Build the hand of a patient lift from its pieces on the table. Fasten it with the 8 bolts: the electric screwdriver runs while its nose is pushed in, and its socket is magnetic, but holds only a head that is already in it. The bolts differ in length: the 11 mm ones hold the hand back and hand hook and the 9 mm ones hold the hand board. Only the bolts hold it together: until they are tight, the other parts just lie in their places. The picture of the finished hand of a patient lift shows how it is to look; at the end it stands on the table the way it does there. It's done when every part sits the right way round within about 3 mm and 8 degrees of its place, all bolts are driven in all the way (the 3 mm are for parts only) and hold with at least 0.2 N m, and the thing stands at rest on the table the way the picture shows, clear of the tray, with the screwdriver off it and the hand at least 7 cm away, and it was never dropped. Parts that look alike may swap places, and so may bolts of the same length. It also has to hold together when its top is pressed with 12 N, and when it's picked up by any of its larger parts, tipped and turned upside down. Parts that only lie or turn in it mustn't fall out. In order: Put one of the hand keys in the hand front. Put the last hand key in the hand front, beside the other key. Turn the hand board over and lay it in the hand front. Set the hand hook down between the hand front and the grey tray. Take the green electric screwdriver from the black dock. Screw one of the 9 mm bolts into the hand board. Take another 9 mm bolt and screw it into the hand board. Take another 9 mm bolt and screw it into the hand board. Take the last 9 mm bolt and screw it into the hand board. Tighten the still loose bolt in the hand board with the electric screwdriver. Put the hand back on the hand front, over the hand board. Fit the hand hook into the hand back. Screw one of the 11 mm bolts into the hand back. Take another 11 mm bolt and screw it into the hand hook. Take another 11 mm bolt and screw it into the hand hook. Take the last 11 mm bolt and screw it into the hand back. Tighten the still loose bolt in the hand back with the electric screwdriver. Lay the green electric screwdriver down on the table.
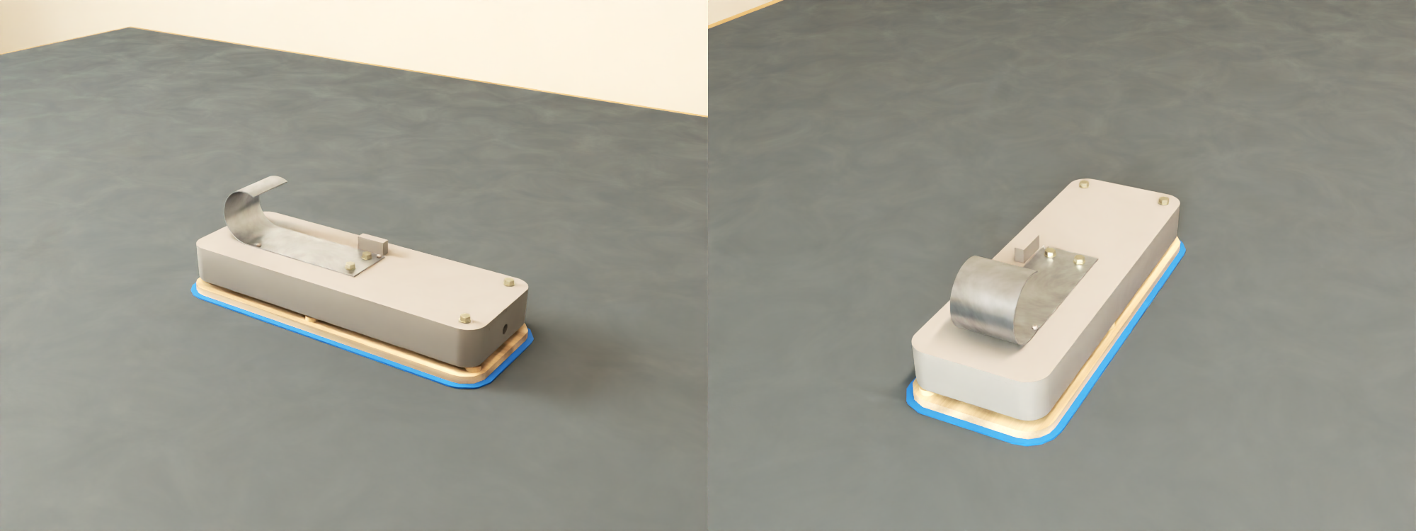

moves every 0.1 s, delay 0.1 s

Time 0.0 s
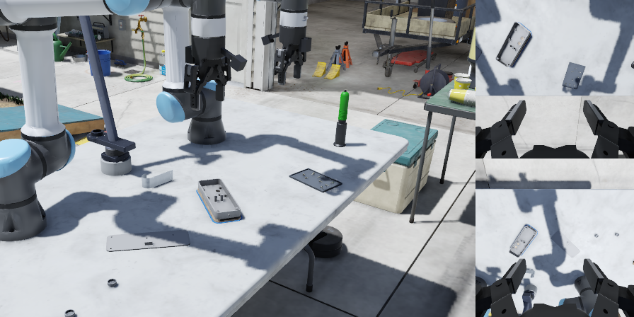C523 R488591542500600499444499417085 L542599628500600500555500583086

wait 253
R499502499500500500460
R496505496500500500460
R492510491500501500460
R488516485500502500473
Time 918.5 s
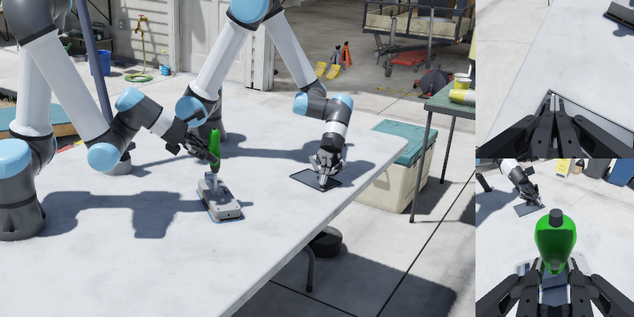C523 R488648597579560510513499401032 L573681629474571434407500536000

R500500499500498501500
R500500500499497501500 L500500500
R500500500499497500500
R500499500
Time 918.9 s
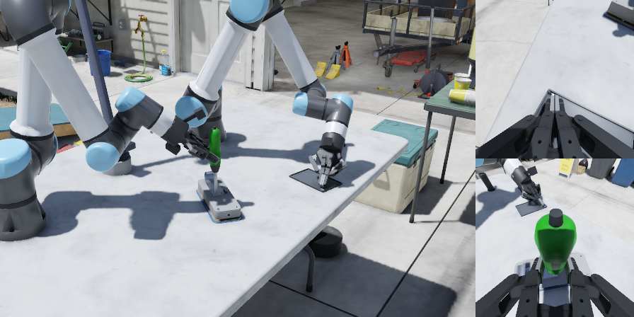C523 R488647597578561513517499401032 L573681629474571434407500536000

R500499500499499500500 L499502500
L500500500
hold
L500502499
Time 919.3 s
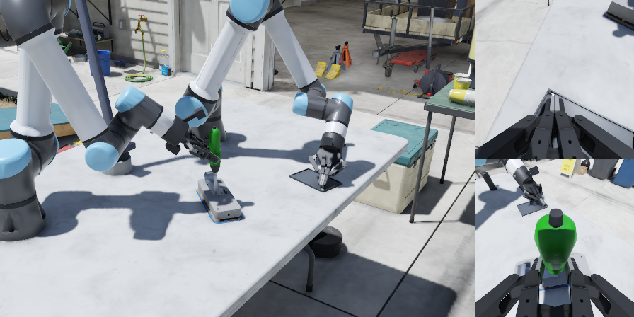C523 R488647597578561514518499402032 L573681629474571434407500536000

R500500500500500500500
L500500500
hold
hold
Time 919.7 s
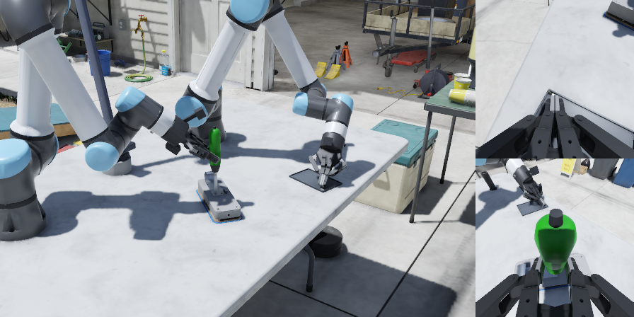C523 R488647597578561514518499402032 L573681629474571434407500536000

L499502500
hold
L500500500
hold
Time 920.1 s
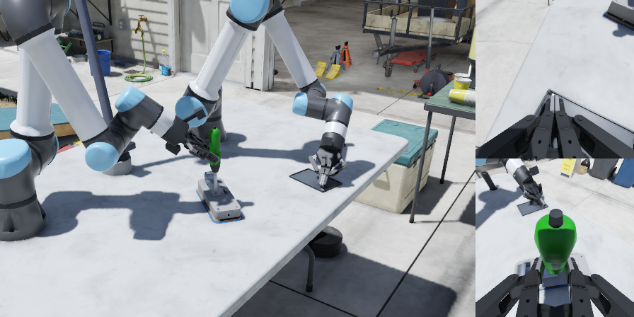C523 R488647597578561514518499402032 L573681629474571434407500536000

hold
L499502499
hold
L500500500
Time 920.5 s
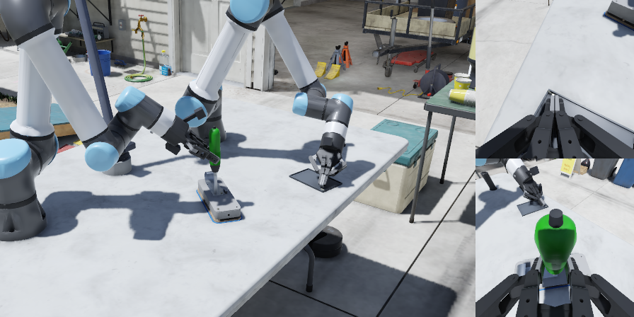C523 R488647597578561514518499402032 L573681629474571434407500536000

hold
L500502500
hold
R500500500 L500500500
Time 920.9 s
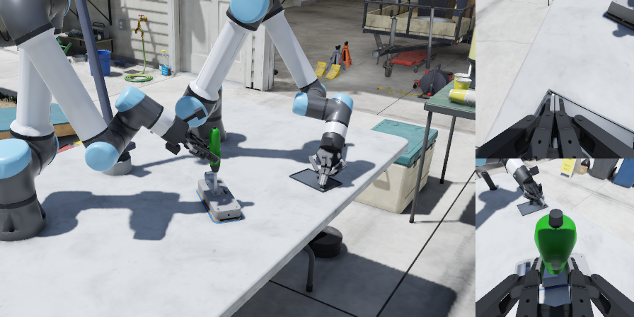C523 R488647597578561514518499402031 L573681629474571434407500536000

hold
L500502499
hold
L500500500
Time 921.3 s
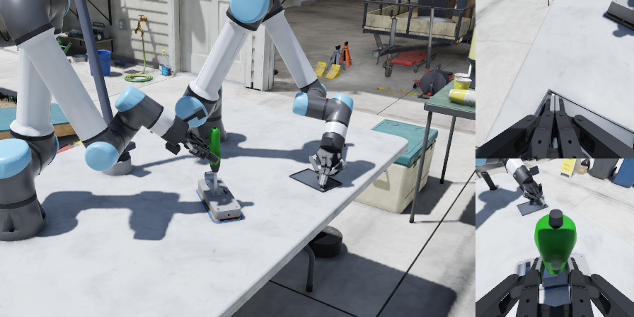C523 R488647597578561514518499402031 L573681629474571434407500536000

hold
hold
L499502500
L500500500
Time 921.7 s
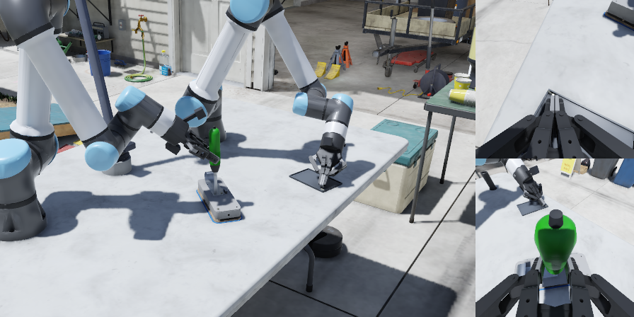C523 R488647597578561514518499402031 L573681629474571434407500536000

hold
L500502500
hold
L500500500
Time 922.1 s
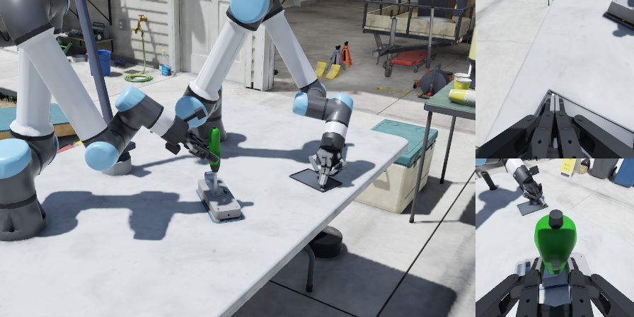C523 R488647597578561514518499402031 L573681629474571434407500536000

hold
hold
L500502500
L500500500
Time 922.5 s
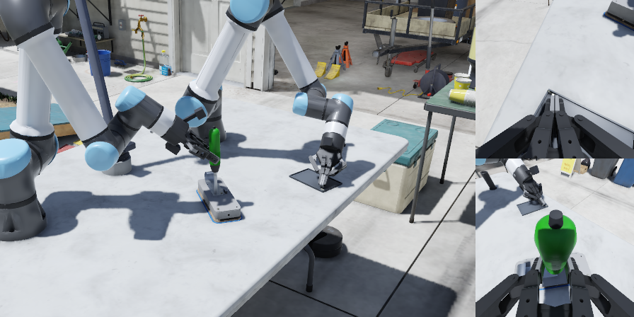C523 R488647597578561514518499402031 L573681629474571434407500536000

hold
L500502500
hold
L500500500
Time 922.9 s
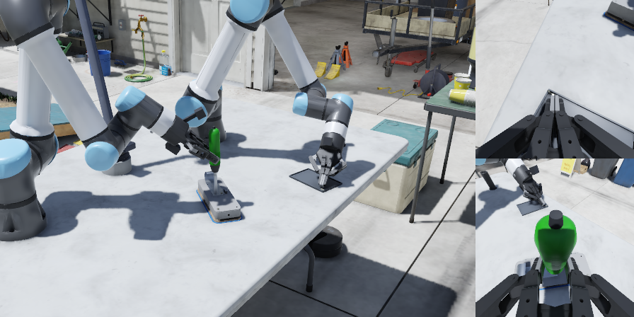C523 R488647597578561514518499402031 L573681629474571434407500536000

hold
L500502499
hold
L500500500
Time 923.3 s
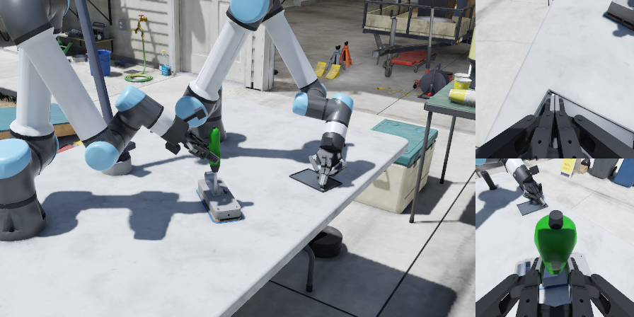C523 R488647597578561514518499402031 L573681629474571434407500536000

hold
L500502500
L500500500
hold
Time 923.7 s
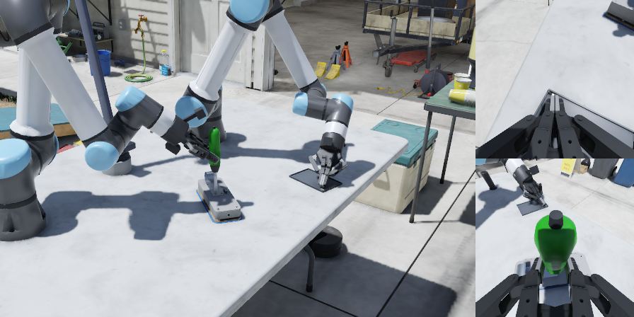C523 R488647597578561514518499402031 L573681629474571434407500536000

L499502499
L500500500
hold
L500502500
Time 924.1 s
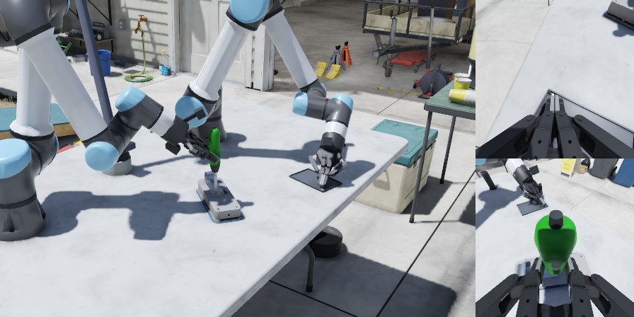C523 R488647597578561514518499402031 L573681629474571434407500536000

L500500500
hold
L500502499
hold
